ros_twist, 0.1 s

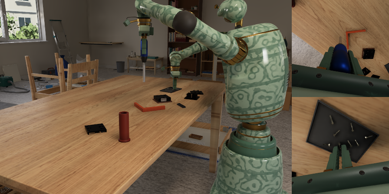R 558 -221 23, 0 0 -100, 51 -86 0, 8. L 503 361 321, 0 1 -100, 50 -87 -1, 34. Base. Camera -92 1522 427, 44 -87 -25, -89 -45 0

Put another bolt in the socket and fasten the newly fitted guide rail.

right_twist: {linear: {x: 0.003, y: 0.005, z: -0.020}, angular: {x: 0.00, y: 0.00, z: 0.00}}
right_gripper: {position: 0.009}
left_twist: {linear: {x: 0.000, y: 0.000, z: 0.000}, angular: {x: 0.00, y: 0.00, z: 0.00}}
left_gripper: {position: 0.000}
cmd_vel: {linear: {x: 0.000, y: 0.000}, angular: {z: 0.00}}
